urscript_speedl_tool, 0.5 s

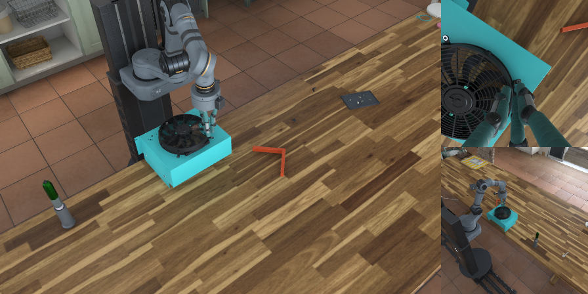R -83 1027 1064, 0 100 0, 93 0 38, 13. Base. Camera 1205, -3 72 69, 100 4 0

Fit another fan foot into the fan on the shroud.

speedl(in_tool([-0.011, 0.016, -0.010, 0.00, 0.00, 0.00]), a=5)
rq_move(229)
set_base([0.000, 0.000, 0.000])
